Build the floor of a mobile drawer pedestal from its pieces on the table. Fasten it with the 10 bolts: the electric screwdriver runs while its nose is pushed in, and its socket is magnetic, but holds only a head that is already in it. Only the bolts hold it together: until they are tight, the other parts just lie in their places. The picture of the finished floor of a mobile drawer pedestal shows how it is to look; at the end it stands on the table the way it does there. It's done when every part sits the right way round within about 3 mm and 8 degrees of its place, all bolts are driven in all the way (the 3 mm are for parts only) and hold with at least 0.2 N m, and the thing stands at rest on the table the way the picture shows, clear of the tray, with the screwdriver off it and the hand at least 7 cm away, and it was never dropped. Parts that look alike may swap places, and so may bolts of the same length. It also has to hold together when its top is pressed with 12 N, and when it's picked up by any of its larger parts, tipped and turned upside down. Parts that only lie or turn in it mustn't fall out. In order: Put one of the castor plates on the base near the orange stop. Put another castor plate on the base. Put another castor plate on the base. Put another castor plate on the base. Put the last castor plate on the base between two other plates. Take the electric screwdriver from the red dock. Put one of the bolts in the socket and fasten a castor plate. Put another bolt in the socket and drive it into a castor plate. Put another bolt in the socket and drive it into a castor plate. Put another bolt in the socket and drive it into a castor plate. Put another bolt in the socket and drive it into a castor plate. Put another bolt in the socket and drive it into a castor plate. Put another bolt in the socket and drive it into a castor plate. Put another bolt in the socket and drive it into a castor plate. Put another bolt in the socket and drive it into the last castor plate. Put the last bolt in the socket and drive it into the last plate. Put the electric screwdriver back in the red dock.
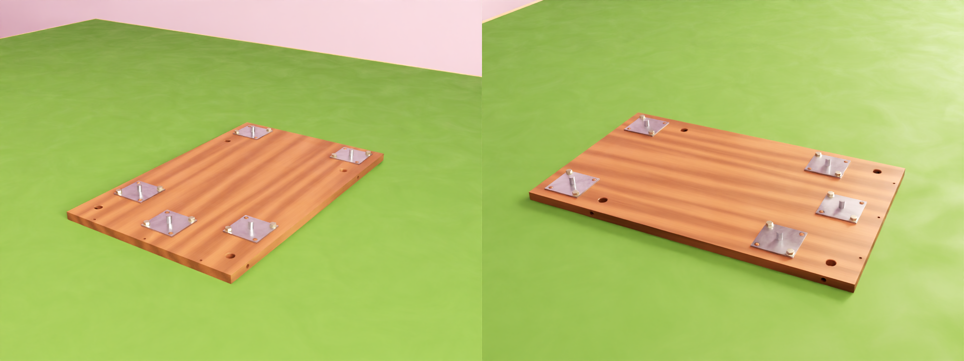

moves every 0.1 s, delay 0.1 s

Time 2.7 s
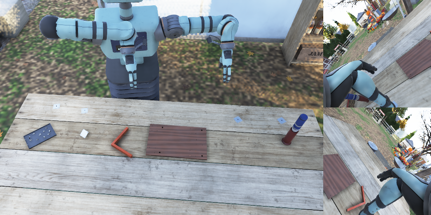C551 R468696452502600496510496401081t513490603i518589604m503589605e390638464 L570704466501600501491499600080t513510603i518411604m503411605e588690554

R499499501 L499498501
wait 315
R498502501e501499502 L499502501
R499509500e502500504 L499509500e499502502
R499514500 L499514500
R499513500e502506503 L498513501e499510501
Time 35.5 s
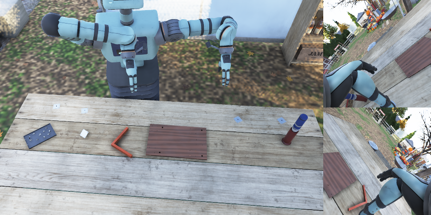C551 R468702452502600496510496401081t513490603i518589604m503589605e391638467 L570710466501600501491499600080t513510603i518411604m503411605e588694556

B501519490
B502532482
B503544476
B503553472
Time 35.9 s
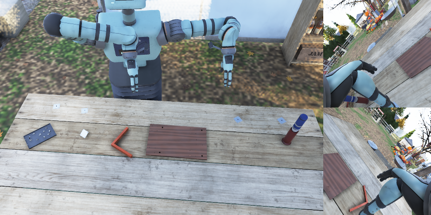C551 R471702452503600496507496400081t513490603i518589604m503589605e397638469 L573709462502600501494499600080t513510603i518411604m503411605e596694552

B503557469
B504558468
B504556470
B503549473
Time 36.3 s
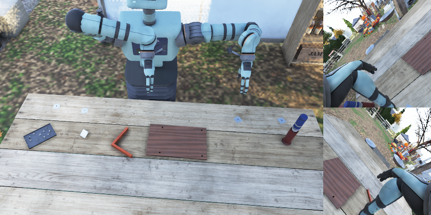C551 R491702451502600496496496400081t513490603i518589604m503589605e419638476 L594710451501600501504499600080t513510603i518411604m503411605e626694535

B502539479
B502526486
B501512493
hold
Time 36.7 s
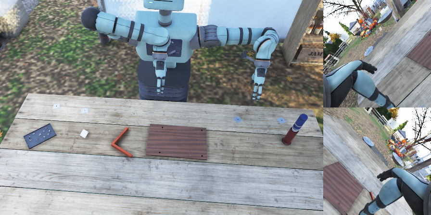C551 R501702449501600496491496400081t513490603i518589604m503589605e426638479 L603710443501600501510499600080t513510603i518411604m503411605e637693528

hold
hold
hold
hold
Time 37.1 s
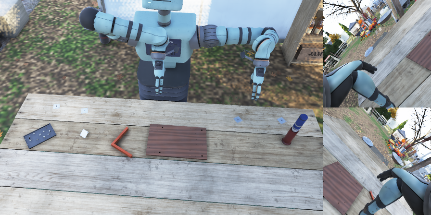C551 R498702449502600496490496401081t513490603i518589604m503589605e427638479 L601709443502600501510499599080t513510603i518411604m503411605e637693528

hold
hold
hold
hold
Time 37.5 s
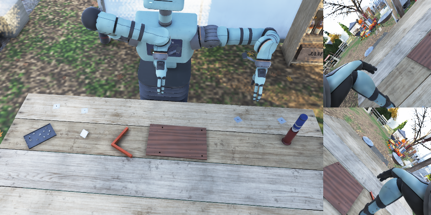C551 R500702449501600496491496401081t513490603i518589604m503589605e428638479 L603710443501600501510499599080t513510603i518411604m503411605e638694528

hold
hold
hold
hold
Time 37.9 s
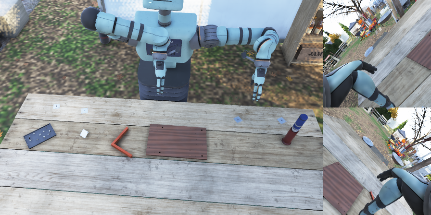C551 R500702449502600496491496401081t513490603i518589604m503589605e428638479 L603710443501600501510499599080t513510603i518411604m503411605e637694528

hold
hold
hold
hold
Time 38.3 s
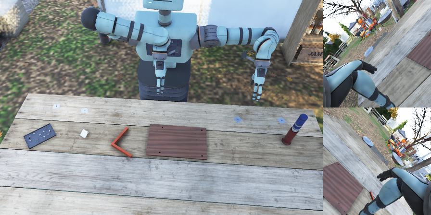C551 R500702449502600496491496401081t513490603i518589604m503589605e427638479 L603710443501600501510499599080t513510603i518411604m503411605e637694528

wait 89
Ri499500500m500493500
Ri497500500m500475495
Ri496500500m501455478
Ri496500500m502456461
Rm501473463
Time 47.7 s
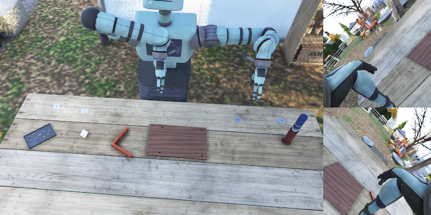C551 R500702449502600496491496401074t513490603i515589604m504563599e428638479 L603710443501600501510499599080t513510603i518411604m503411605e637694528

Rm500492482
Rm501498492
Rm500500497
hold
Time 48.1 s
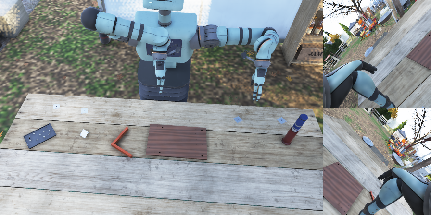C551 R500702449502600496491496401060t513490603i513588604m505537565e428638479 L603710443501600501510499599080t513510603i518411604m503411605e637694528

hold
hold
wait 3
R502501502502500497500
R506505504505500493500
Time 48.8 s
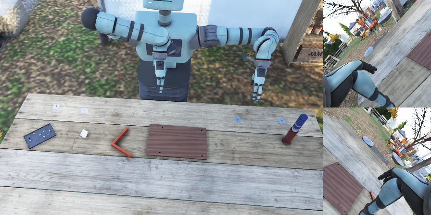C551 R500702449502600497491497400060t513489603i513588604m505537563e428638479 L603710443501600501510499599080t513510603i518411604m503411605e637694528

R510509506508501489500e496512491
R515512508512502485500
R519513510515504480500e491523486
R523512512519506474500e487528485
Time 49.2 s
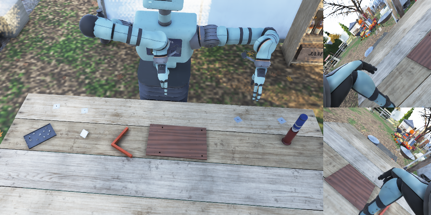C551 R507706452521597511489514402060t513489603i513588604m505537563e425644475 L603710443501600501510499599080t513510603i518411604m503411605e637693528

R526509513524508470500e484535484
R528503512528511466500e482542484
R527495509533515462500e479549486
R524484502537519459500e476553490
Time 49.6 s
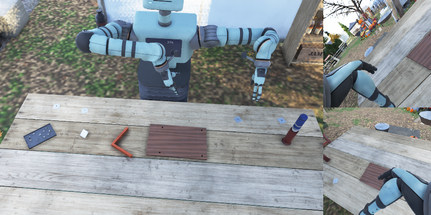C551 R521707457565566536491554416060t513489603i513588604m505537563e419658468 L603710443501600501510499599080t513510603i518411604m503411605e637694528

R517476492542523456500e475559494
R505470479546526454500e473562500
R489470462550529453500
R471473444553532451500e473567514
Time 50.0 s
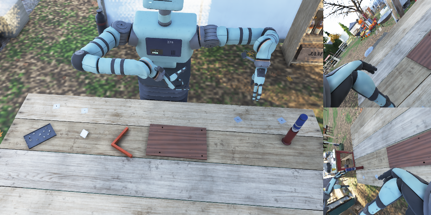C551 R526692448597487522520592466060t513489603i513588604m505537563e409682466 L603710443501600501510499599080t513510603i518411604m503411605e637694528

R449484431555534449500
R424502424555536448500
R401524424555539446500
R380546432554541444500e477556546
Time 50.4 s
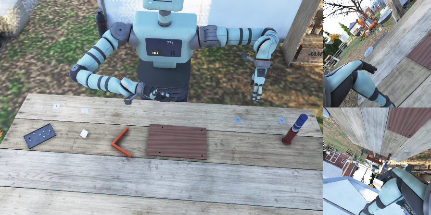C551 R496689412552438441580560508060t513489603i513588604m505537563e397709475 L603710443501600501510499599080t513510603i518411604m503411605e637694528

R364565448553543440500e478548552
R364573472549543439500e481536550
R382569495541539443500e484523543
R405559511535534447500e487513535
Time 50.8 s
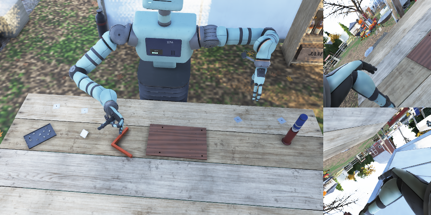C551 R435722395465499406592481466060t513489603i513587604m505537563e386729497 L602710443501600501510499599080t513510603i518411604m503411605e637694528

R425551521530530452500e489507530
R441545528526528457500e491503526
R453539533523526461500
R463534536521524465500e492499521
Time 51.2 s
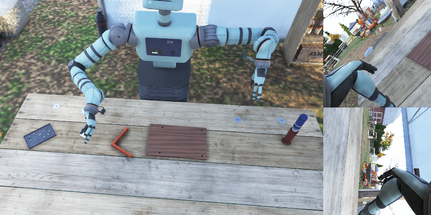C551 R406748407454566440541456420060t513489603i513587604m505537563e381732511 L602710443501600501510499599080t513510603i518411604m503411605e637694528

R472529536520523469500
R479523535518520473500
R484518534516517477500
R489514531514515481500
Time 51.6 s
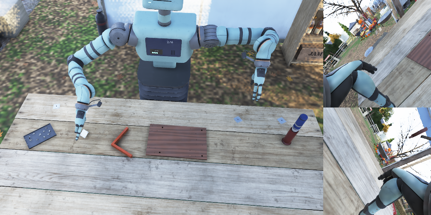C551 R397761426481596477492475403060t513489603i513587604m505537563e376730523 L602710443501600501510499599080t513510603i518411604m503411605e637694528

R493510526512513484500
R495506521510510487500e498498508
R497503516507507491500
R498502511505505495500
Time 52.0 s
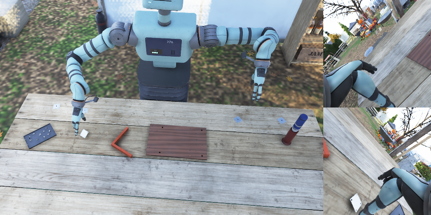C551 R396764435498600492475492404060t513489603i513587604m505537563e375729527 L602710443501600501510499599080t513510603i518411604m503411605e637694528

R499500506503503497500
R499499503501501499500
hold
hold
hold
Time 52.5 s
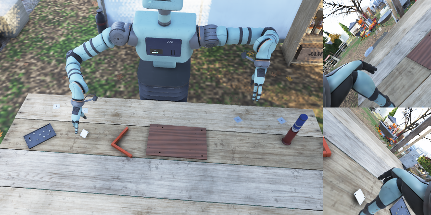C551 R395765438501600495471496404060t513489603i513587604m505537563e375729528 L602710443501600501510499599080t513510603i518411604m503411605e637694528

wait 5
Rt500502501i500497501
R500502502500502500500t500508501i500492499
R499506503500505500500t500510498i500488493
R497512504500508500500t500512494i500488489
R496517506500511500500i500490488
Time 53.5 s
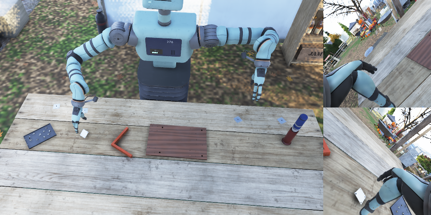C551 R395766438501600495467496406050t512495604i513578604m505537563e375730528 L602710443501600501510499599080t513510603i518411604m503411605e637694528

R496519506500512500500i500492492
R496518506499512500500t497498492i500497496
R496514505500509501500i500498499
R497509503500506501500t499499488i500499500
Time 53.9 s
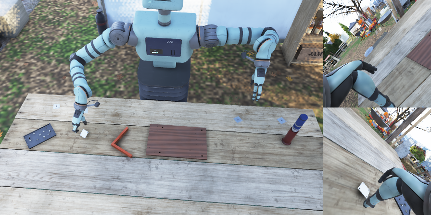C551 R394775440500600495451496413031t514509605i513567592m505537563e378735530 L602710443501600501510499599080t513510603i518411604m503411605e637694528

Rt499502493
Rt499503495
Rt500504497
Rt500502500i500499500
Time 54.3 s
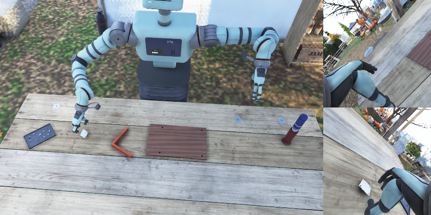C551 R393778440499600495447495416030t513509592i513566591m505537563e379737530 L602710443501600501510499599080t513510603i518411604m503411605e637694528

Rt500503500i501495499m500500499
Ri500500499m500499500
Rt500502499i500501500
hold
hold
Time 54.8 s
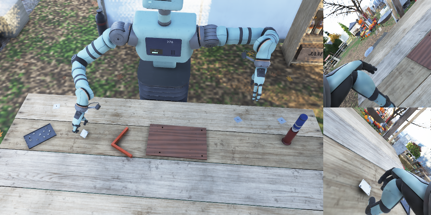C551 R393778440499600495447495415025t513513591i513565591m505536563e379737530 L602710443501600501510499599080t513510603i518411604m503411605e637694528

Rm500501500
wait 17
R501501501
R503506499
R505510497
R506514497
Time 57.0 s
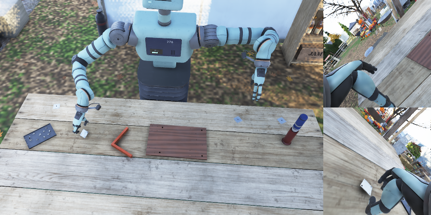C551 R394779440499600495447496415025t513513591i513565591m505537563e380738530 L602710443501600501510499599080t513510603i518411604m503411605e637694528

R505515497
R502511497
R499507497
R497502496
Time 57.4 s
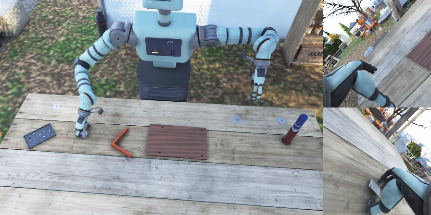C551 R396785438499600495447496415026t513513591i513565591m505537563e383741528 L602710443501600501510499599080t513510603i518411604m503411605e637694528

R496498494
R495496493
R495494494
R497492496
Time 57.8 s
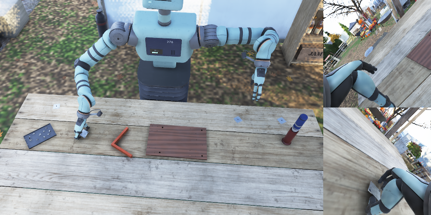C551 R394786435499600495447496415026t513513591i513565591m505537563e383741525 L602710443501600501510499599080t513510603i518411604m503411605e637694528

R498491497
R497492496
R496493494
R495494493
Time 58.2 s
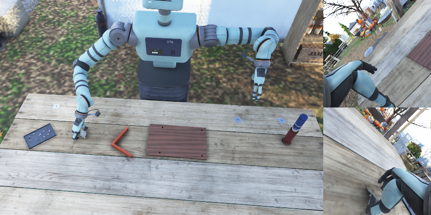C551 R393783433499600495447495415026t513513591i513565591m505537563e383740524 L602710443501600501510499599080t513510603i518411604m503411605e637694528

R496496493
R496496493
R496496494
R496497494
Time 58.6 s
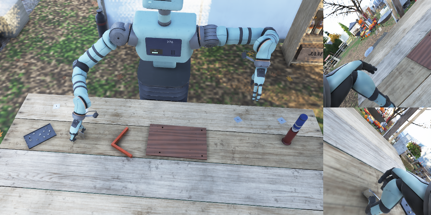C551 R391781429499600495447496415026t513513591i513565591m505537563e383739521 L602710443501600501510499599080t513510603i518411604m503411605e637694528

R495498494
R495497494
R495495495t501504500i500496500
R497493500t502510500i501490500
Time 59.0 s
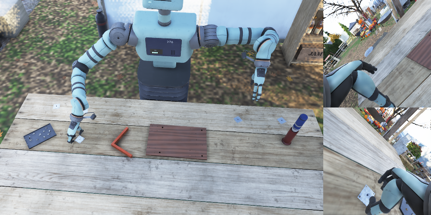C551 R389781426499600495447496415026t513513591i513565591m505537563e383738518 L602710443501600501510499599080t513510603i518411604m503411605e637694528

R498492506t502511500i502488500
R499494512t501508500i501495500
R500496513t500505500i500495500
R500500508t500502500i500499500
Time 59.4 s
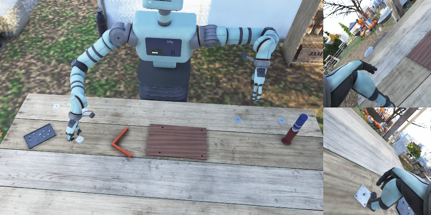C551 R388778428499600495447495415010t515523591i515555591m505537563e381737520 L602710443501600501510499599080t513510603i518411604m503411605e637694528

R500503503t500498498i501492497m500500498
Rt501507495i503486493m500500497
Rt502515492i504482489
Rt501514494i502488494m500500497
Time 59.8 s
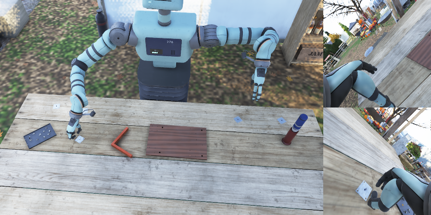C551 R388779430499600495447495415005t515525589i516548589m505537561e381738522 L602710443501600501510499599080t513510603i518411604m503411605e637694528

Rt499496503i498511506m500500502
Ri498511506m500500502
Rt499494504
Rm500500501
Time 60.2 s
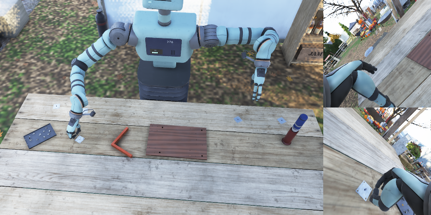C551 R388779430499600495447495415000t515530588i516548590m505537561e381737522 L602710443501600501510499599080t513510603i518411604m503411605e637694528

Rm500500501
hold
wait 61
R501501500
R503505499
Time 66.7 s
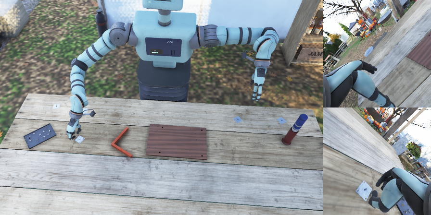C551 R388779430499600495447495415006t514527591i515553592m505537562e381737522 L602710443501600501510499599080t513510603i518411604m503411605e637694528

R505508498500499500500
R506509498
R505509499
R502507501
